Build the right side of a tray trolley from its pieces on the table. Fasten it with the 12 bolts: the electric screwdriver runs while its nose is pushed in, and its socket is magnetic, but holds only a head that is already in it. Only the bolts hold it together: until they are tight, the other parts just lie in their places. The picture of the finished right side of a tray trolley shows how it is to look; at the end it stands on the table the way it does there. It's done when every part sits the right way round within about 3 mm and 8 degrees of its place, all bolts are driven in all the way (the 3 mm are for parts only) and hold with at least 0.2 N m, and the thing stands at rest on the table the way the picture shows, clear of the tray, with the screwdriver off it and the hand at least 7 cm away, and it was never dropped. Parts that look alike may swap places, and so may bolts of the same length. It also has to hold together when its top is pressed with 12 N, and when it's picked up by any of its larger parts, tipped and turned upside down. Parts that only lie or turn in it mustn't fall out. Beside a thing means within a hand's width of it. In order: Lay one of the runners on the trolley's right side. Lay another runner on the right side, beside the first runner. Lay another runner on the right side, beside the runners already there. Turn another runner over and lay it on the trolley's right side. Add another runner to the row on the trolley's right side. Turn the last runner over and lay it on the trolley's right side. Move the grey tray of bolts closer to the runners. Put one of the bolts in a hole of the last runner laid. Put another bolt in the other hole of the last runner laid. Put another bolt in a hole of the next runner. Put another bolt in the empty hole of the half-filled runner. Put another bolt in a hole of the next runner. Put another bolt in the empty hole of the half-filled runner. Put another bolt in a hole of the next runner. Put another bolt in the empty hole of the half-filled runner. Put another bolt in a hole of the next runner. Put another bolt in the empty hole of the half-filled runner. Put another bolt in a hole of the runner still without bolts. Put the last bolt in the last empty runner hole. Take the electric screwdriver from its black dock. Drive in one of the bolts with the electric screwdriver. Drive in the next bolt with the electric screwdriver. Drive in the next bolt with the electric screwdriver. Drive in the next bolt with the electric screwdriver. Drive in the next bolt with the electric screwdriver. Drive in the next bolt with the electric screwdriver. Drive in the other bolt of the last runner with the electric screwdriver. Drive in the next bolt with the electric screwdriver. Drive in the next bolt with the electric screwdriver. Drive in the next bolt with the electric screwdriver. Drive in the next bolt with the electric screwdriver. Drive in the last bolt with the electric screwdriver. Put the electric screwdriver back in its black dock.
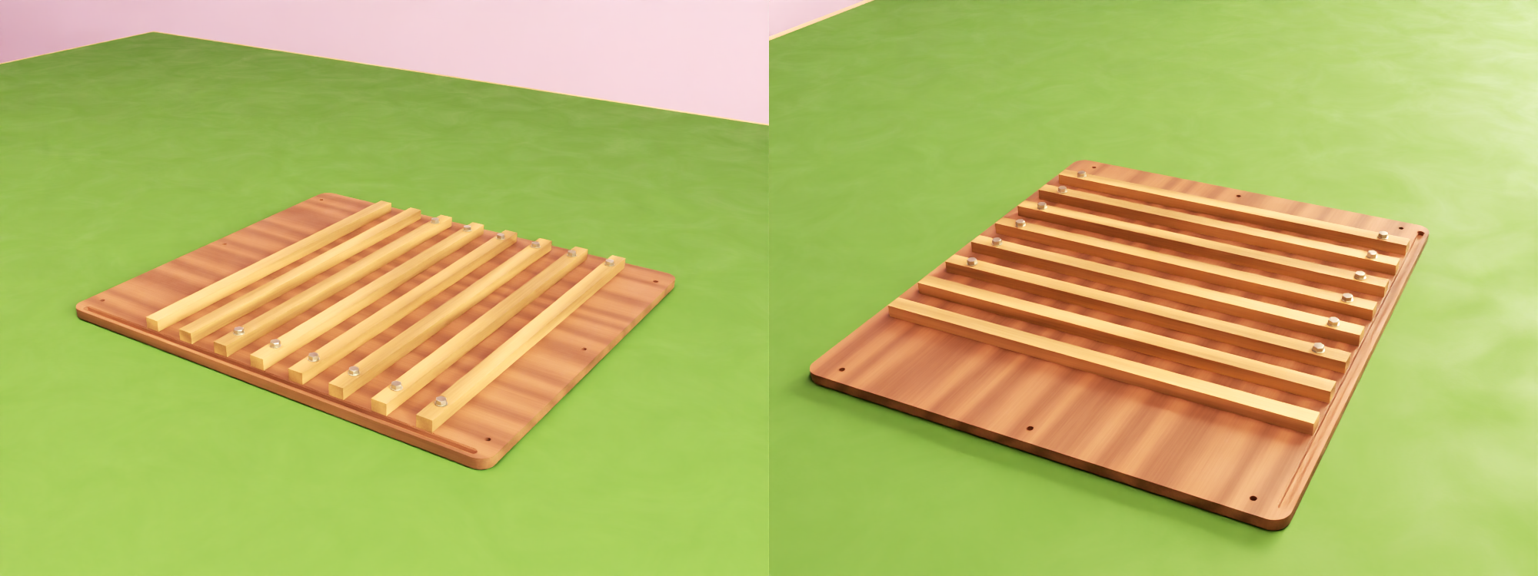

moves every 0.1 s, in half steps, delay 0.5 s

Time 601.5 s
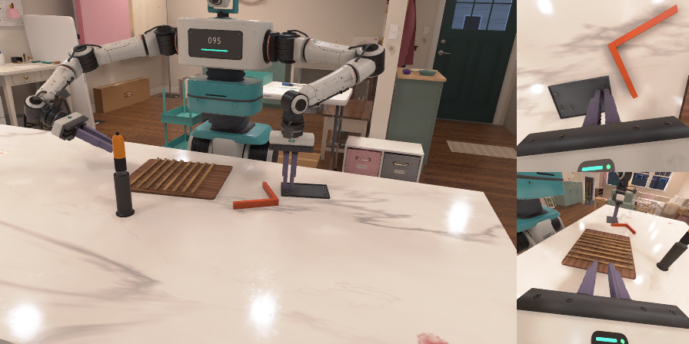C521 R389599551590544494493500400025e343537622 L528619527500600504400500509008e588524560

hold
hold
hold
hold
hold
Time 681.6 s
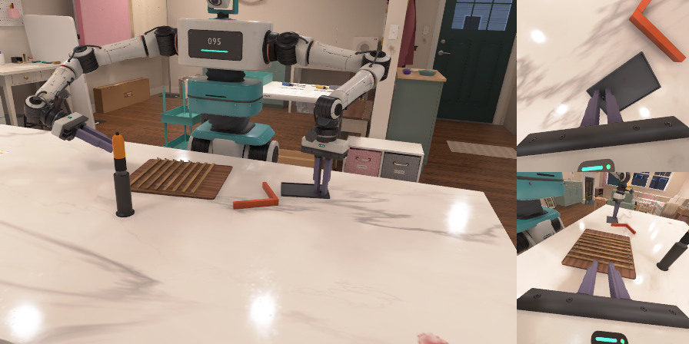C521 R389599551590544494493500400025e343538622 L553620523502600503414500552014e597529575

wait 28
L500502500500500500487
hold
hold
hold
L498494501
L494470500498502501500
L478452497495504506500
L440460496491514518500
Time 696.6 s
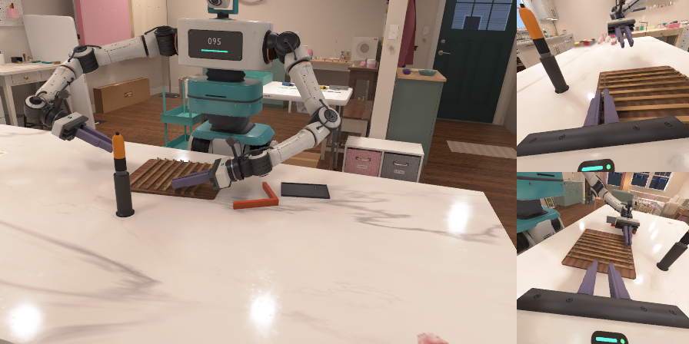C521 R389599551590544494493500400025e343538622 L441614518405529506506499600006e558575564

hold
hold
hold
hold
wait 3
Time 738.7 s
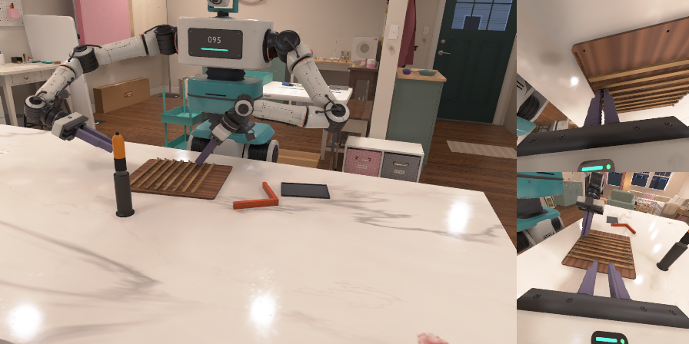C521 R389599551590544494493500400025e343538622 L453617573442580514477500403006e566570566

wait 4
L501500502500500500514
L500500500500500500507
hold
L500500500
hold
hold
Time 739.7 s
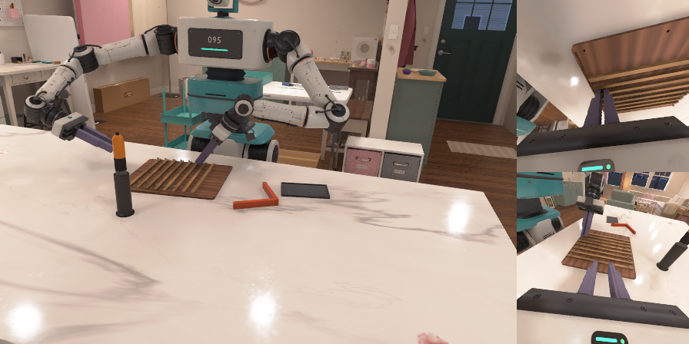C521 R389599551590544494493500400025e343538622 L453617573442580514477500403006e566570566

R501498496500502500526 L500498500
R509484476501512502500 L500482500
R518466452504526505500 L500466500
R522450432504536507500 L500458500
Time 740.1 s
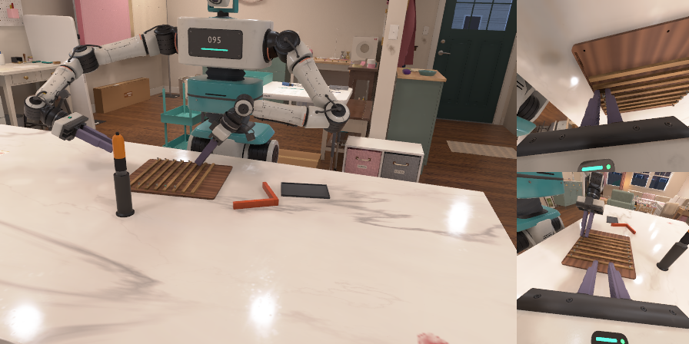C521 R389599551590544494493500400025e343538622 L453617573442580514477500403013e566570566

R526444418505544509500 L499456498
R529442413505548509500 L499456498
R531442412505548509500e492456502 L500462500
R531442412505548509500 L500478500e495494491
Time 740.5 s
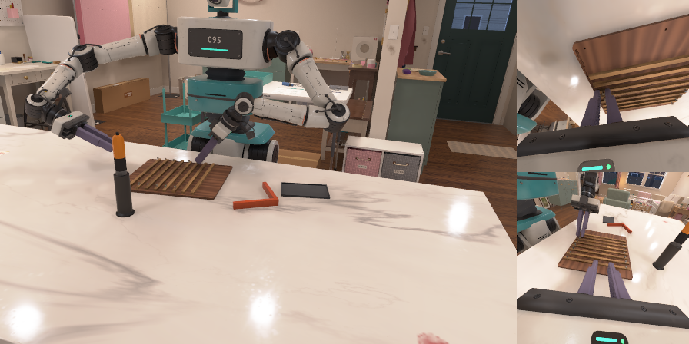C521 R390596547589545488487500401028e342537623 L453614573442580514477500403013e566570565

R529442413505548509500 L501492502
R529444413505546509500
R528454411505544509500
R534472409504540507500
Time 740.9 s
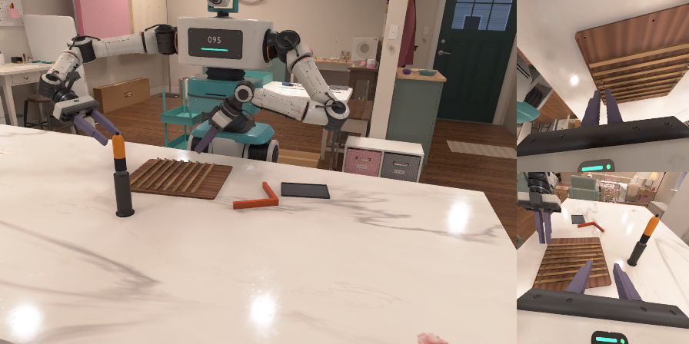C521 R396584530577551463455502411051e340530627 L453605573442580514477500403013e565568562

R537496411504532505500
R538526414501520504500
R538550421
R536560430501504502500
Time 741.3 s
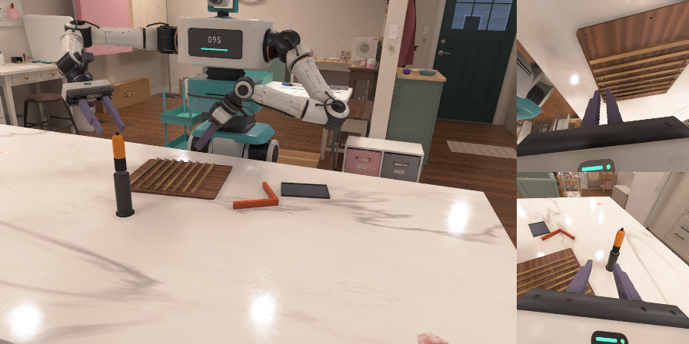C521 R403572510556558441427502432051e341517621 L453603573442580514477500403013e564567561

R533556439
R525538459 L500500500
R514524477
R508516485
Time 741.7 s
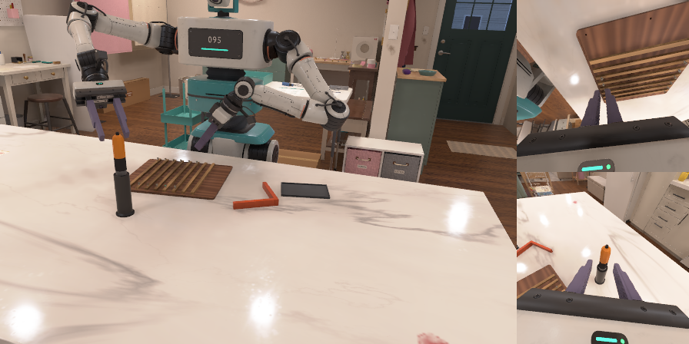C521 R412573491542561433415500447051e353502602 L453603573442580514477500403013e564567561

R505512490
R503508495
hold
hold
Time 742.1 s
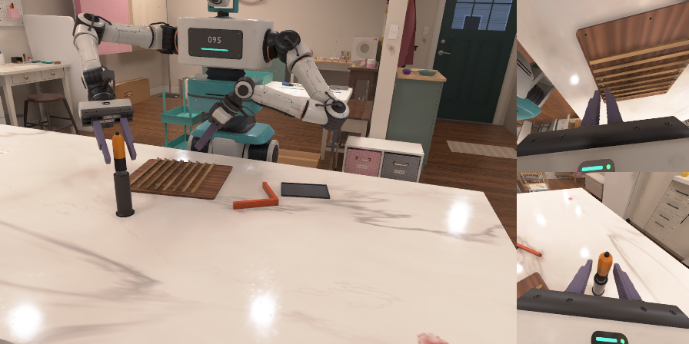C521 R418583480541561433415500448051e363511589 L453603573442580514477500403013e564567561

R500500500
hold
hold
hold
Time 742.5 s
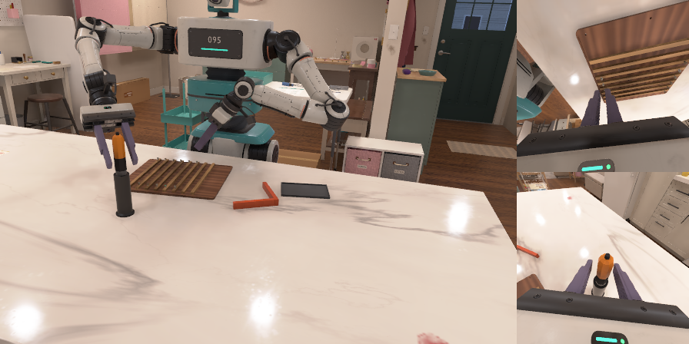C521 R419585478541561433415500448051e365513587 L453603573442580514477500403013e564567561

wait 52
R500500500500500500460
R500500500500500500460
R500500500500500500460
hold
R500500500500500500460
R500500500500500500473
L500500500500502500487
R502480499 L499492492484516503500
R502454499 L496480482464534507500
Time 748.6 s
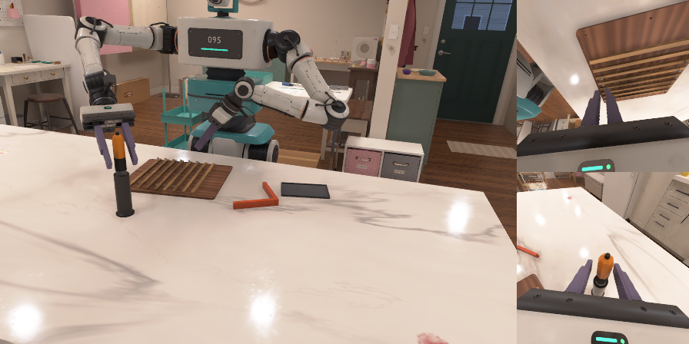C521 R419585478541561432414500448045e365513587 L453603573442580514477500403013e565567561

R499432498 L497470476449546510500
R502428499 L495466472441554512500
R502426499 L493466471437560514500
R502426499500498500500 L490466470437560512500e512462479
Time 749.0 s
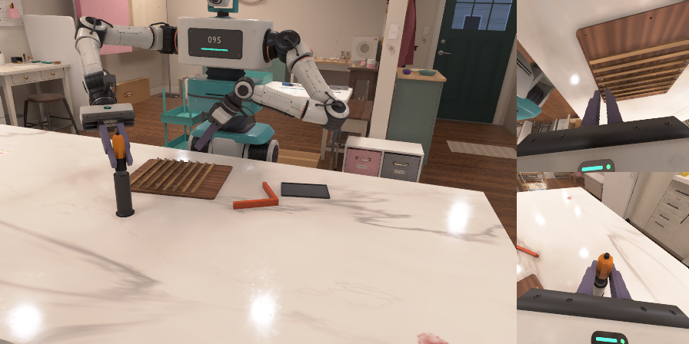C521 R419585478541562432414500448027e365512587 L453603573442580514475499403013e564567560

R505424503500496500500 L490466470437560512500
R507424508500492500500 L493468471437560512500
R521432525500480500500 L493478473437560514500
R535444543499468498500 L491488471437560514500
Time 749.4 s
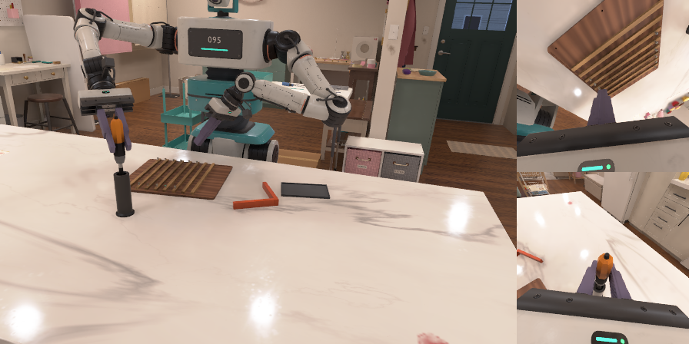C521 R419573478541562432414500448027e365506589 L452597568439579505448466422000e565563557

R549478562499454498500 L491500471437560512500e527470504
R557510574500444500500 L492510473437560512500
R560536577500440500500 L492522473437560514500
R560550575501440497500 L493532477437560514500
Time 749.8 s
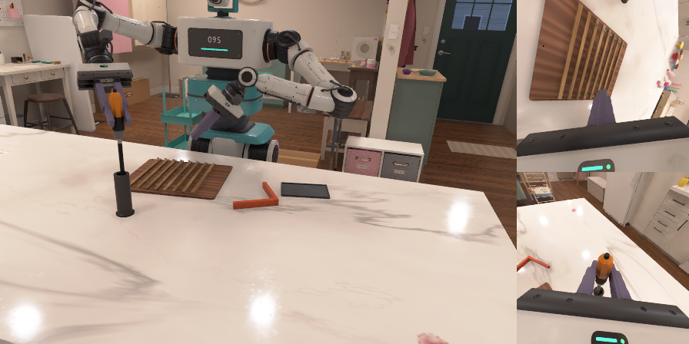C521 R421555479544562435417500444027e363499592 L450589560431573496428432485000e570553554

R554556571501446497500 L495534477439556513500e506478494
R546554565499452498500 L496532480445552511500e496468482
R538550559500458500500 L496530482451546509500
R533546550500464500500 L498526486454542508500
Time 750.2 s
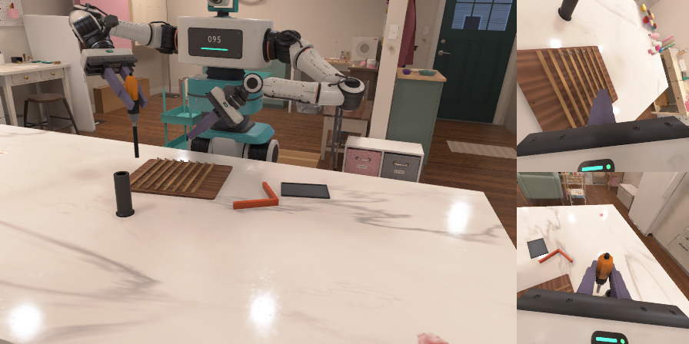C521 R430551491561562451438499422027e360505594 L448589555424565496440432542000e574549555

R528544541500470500500 L498524488459538509500
R526544536500474500500 L498526486461536508500
R518546524500482500500 L497544490466532507500
R507544510 L496560495472526505500
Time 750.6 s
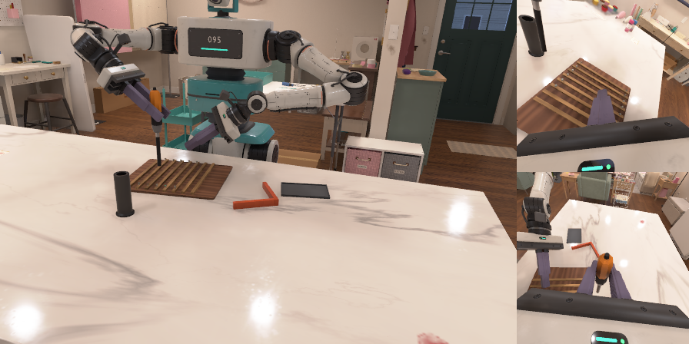C521 R442563509577561483478500402027e363519589 L446597550418556504478461589000e575542553

R501528504501498502500 L497552497484516503500
L499534498494506500500
L502522499
L503514501
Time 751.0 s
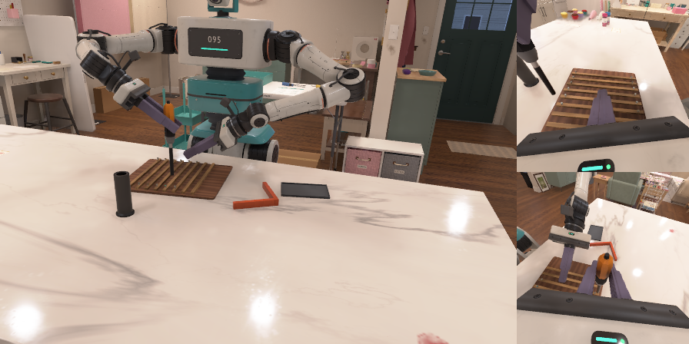C521 R448572517579561499499500400027e366524586 L446602547416553510503487599000e573542551

L501510497
L499508498
L500506500
hold
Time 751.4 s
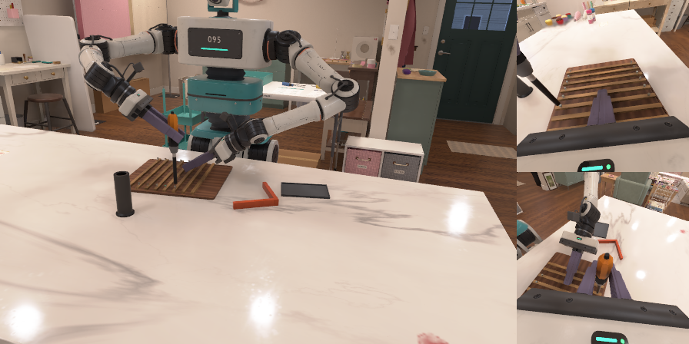C521 R449579518579562502502500400027e368527586 L445614546416553513516500599000e570551553

hold
hold
hold
hold
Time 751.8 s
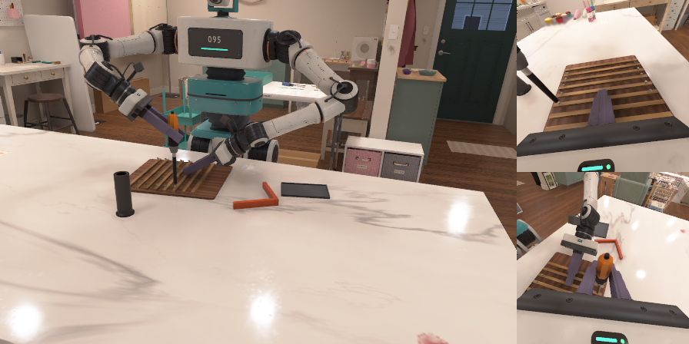C521 R449579518579562502502500400027e368527586 L445615545416553513516500599000e570552553

hold
hold
hold
hold
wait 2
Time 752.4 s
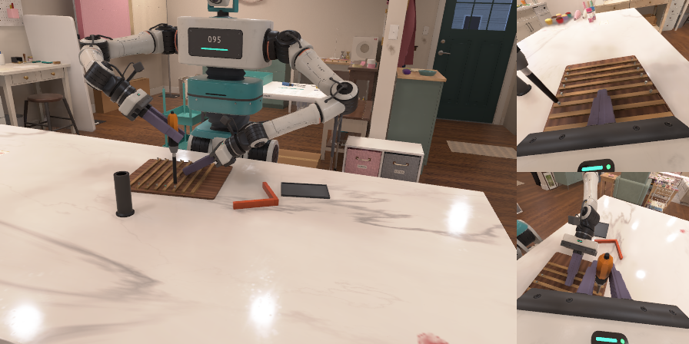C521 R449579518579562502502500400027e368527586 L445615545416553513516500599000e570552553

hold
hold
hold
hold
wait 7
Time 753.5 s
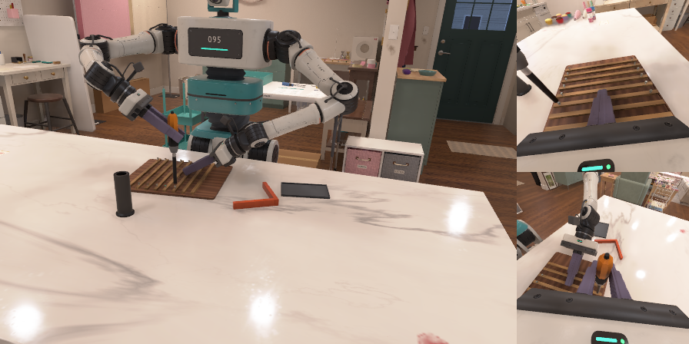C521 R449579518579562502502500400027e368527586 L445615545416553513516500599000e570552553

hold
hold
hold
hold
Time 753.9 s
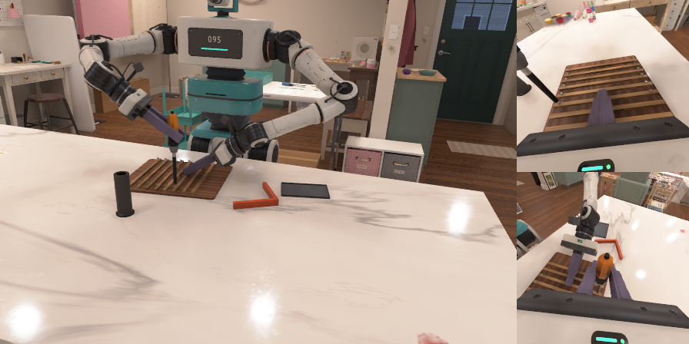C521 R449579518579562502502500400027e368527586 L445615545416553513516500599000e570552553

hold
hold
hold
hold
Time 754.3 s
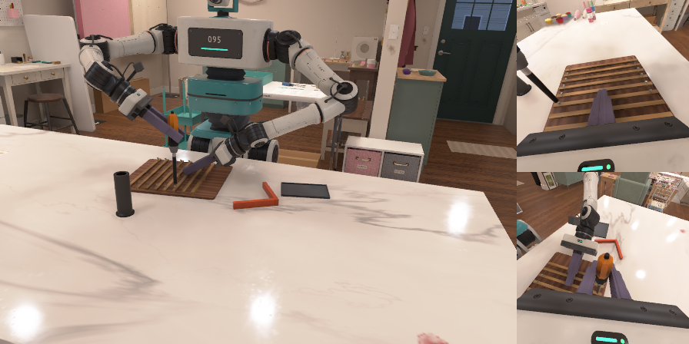C521 R449579518579562502502500400027e368527586 L445615545416553513516500599000e570552553

hold
hold
hold
hold
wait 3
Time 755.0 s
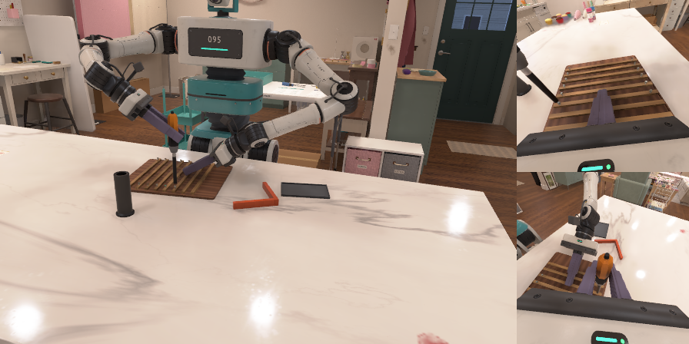C521 R449579518579562502502500400027e368527586 L445615545416553513516500599000e570552553

hold
hold
hold
hold
hold
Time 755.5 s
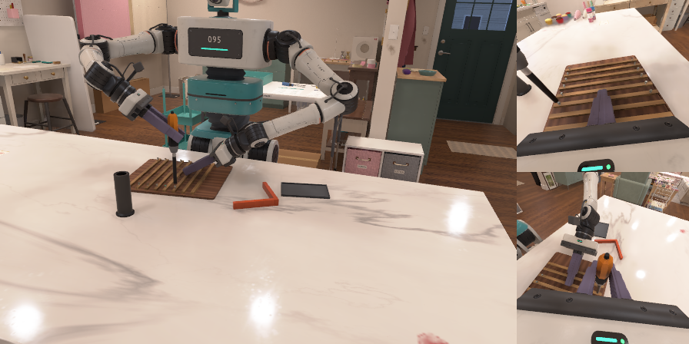C521 R449579518579562502502500400027e368527586 L445615545416553513516500599000e570552553

hold
hold
hold
hold
hold
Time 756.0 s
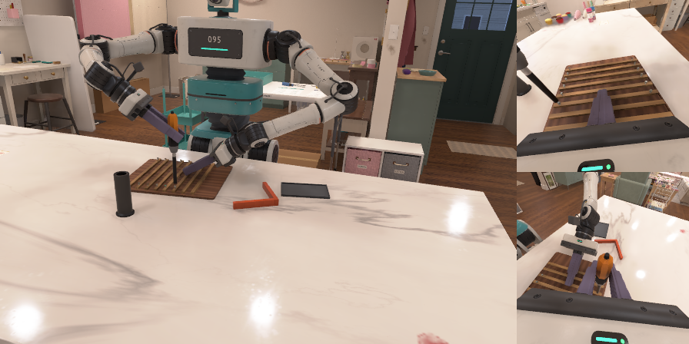C521 R449579518579562502502500400027e368527586 L445615545416553513516500599000e570552553

hold
hold
hold
hold
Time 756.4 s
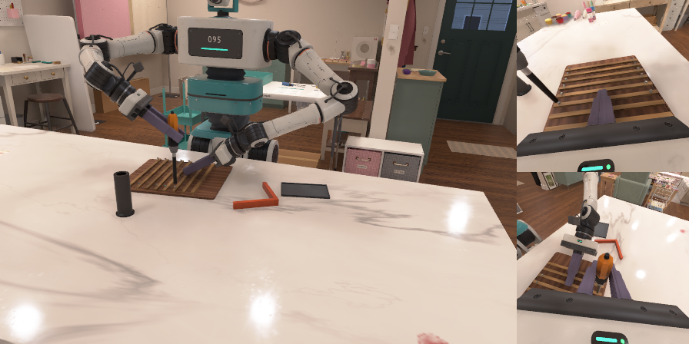C521 R449579518579562502502500400027e368527586 L445615545416553513516500599000e570552553

hold
R498502501
hold
R498504501
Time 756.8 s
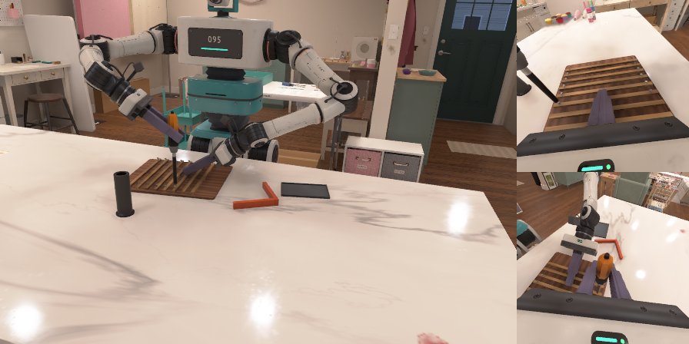C521 R449579518579562502502500400027e368527586 L445615545416553513516500599000e570552553

R500506500
R499508498
R500506500
R500506500
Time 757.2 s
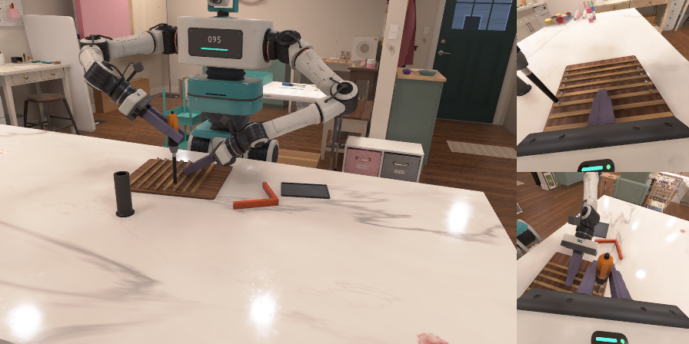C521 R449579518579562502502500400027e367527586 L445615545416553513516500599000e570552553

R500506500
R500506500
R500506500
R500508500
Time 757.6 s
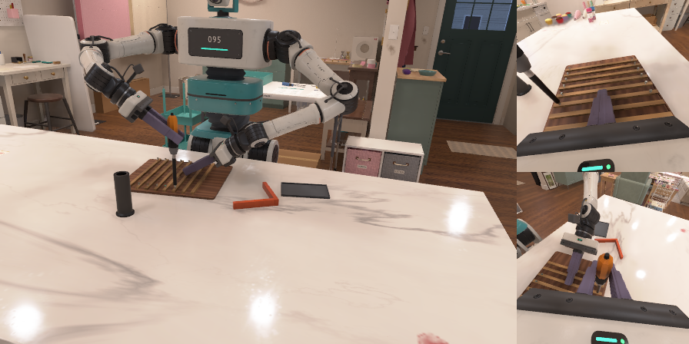C521 R449580518579562502502500400027e368528586 L445615545416553513516500599000e570552553

R499512498
R500512500
R500512500
hold
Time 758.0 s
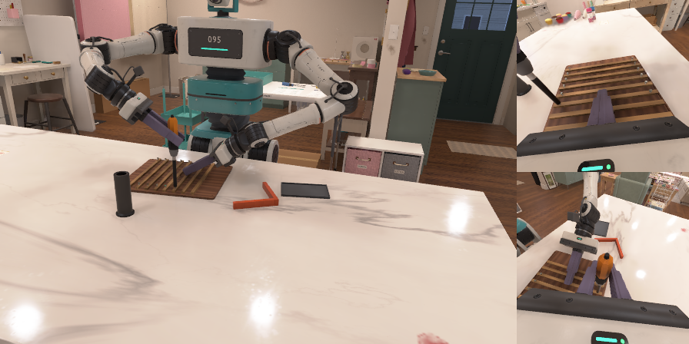C521 R449581518579562502502500400027e368529586 L445615545416553513516500599000e570552553

hold
hold
hold
hold
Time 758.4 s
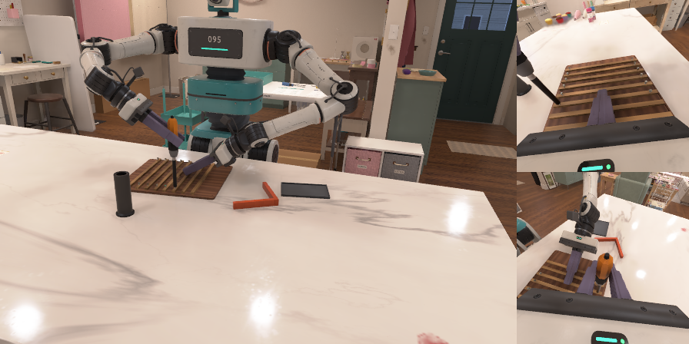C521 R449582518579562502502500400027e368529585 L445615546416553513516500599000e570552553

hold
hold
R500510500
hold
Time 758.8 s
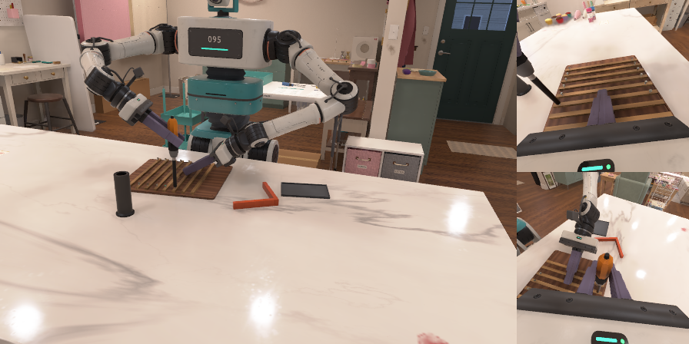C521 R449582518579562502502500400027e368529585 L445615546416553513516500599000e570552553

hold
R500510500
hold
hold
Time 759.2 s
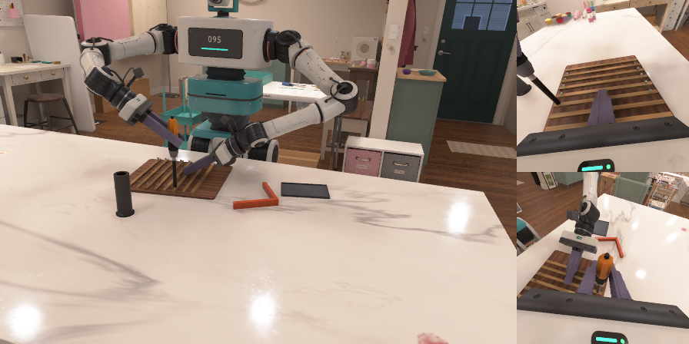C521 R449582518579562502502500400027e368529585 L445615546416553513516500599000e570552553

R500510500
hold
hold
R500510500
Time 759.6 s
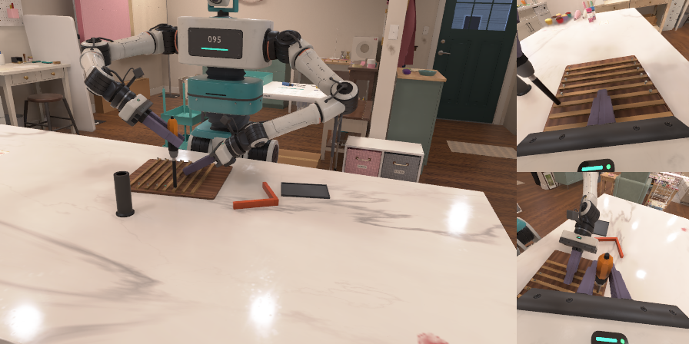C521 R449582518579561502502500400027e368529585 L445615546416553513516500599000e570552553

hold
hold
R500510500
hold
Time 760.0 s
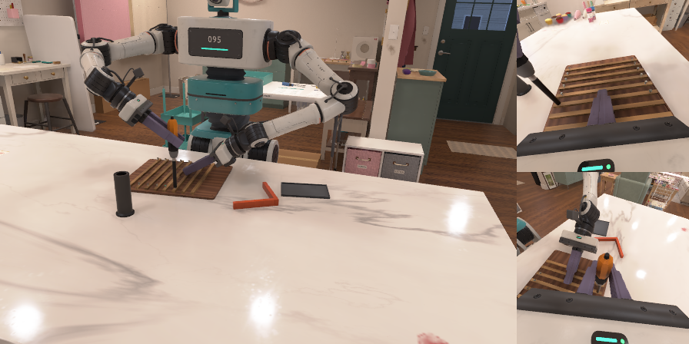C521 R449582518579561502502500400027e368529585 L445615546416553513516500599000e570552553

R500512500
hold
hold
hold
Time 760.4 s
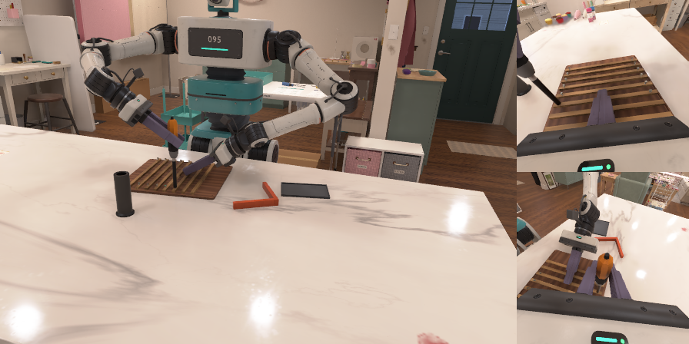C521 R449582518579561502502500400027e368530585 L445615546416553513516500599000e570552553

hold
hold
hold
R500510500
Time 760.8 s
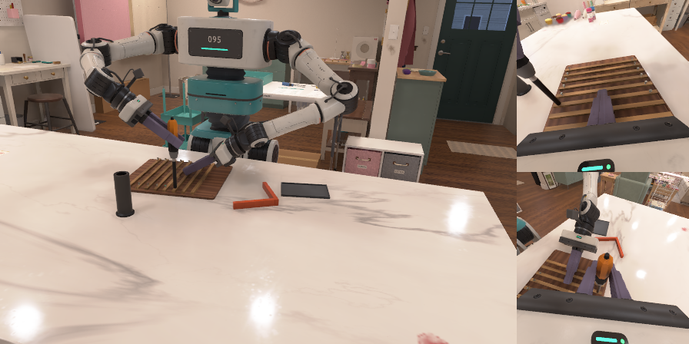C521 R449583518579561502502500400027e368530585 L445615546416553513516500599000e570552553

hold
hold
R500510500
hold
